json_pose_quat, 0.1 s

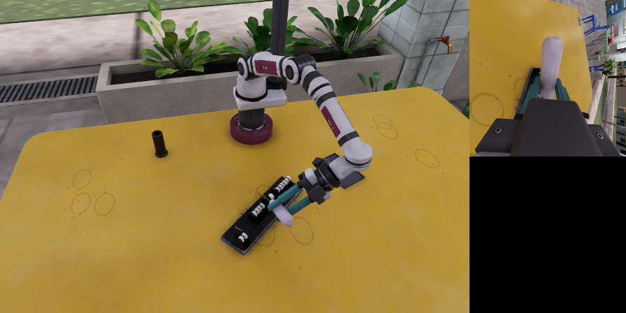R 530 -48 157, 4 -79 -61, -41 -57 71, 29. Camera 1053 -237 860, -73 11 -68, 18 98 -2
{"arm": {"position": [0.530, -0.048, 0.157], "rotation": [0.425, 0.880, -0.180, 0.112], "gripper": 0.029}}

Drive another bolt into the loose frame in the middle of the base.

{"arm": {"position": [0.508, -0.065, 0.174], "rotation": [0.459, 0.832, -0.286, 0.126], "gripper": 0.000}}
